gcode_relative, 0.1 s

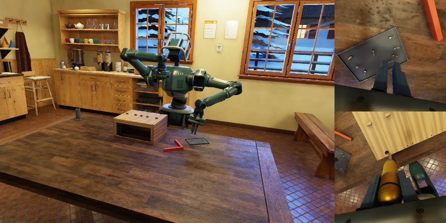R 320 -29 1116, 0 0 -100, -21 -98 0, 31. L 396 257 834, -2 -14 -99, -6 -99 14, 10. Base. Camera 1799 502 1369, -92 -29 -27, -32 95 5

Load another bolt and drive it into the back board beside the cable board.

T1 G91 G1 X0.0 Y0.0 Z0.0 A0.0 B0.0 C0.0 S0.3
T2 G91 G1 X-3.4 Y9.2 Z-9.7 A2.9 B-0.3 C5.6 S10.2
